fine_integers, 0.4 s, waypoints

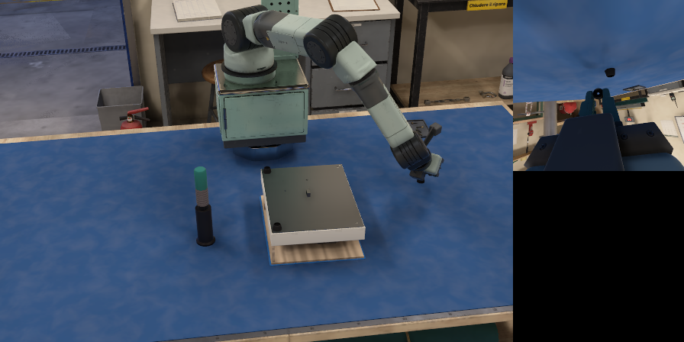R 310 426 58, -58 50 -64, -65 -76 -1, 17. Camera 1823 -196 1024, -85 8 -52, 11 99 -3
31000,42644,5770,-24439,9035,11327,1740

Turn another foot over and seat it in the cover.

39444,33567,8221,-28092,9061,5795,1382
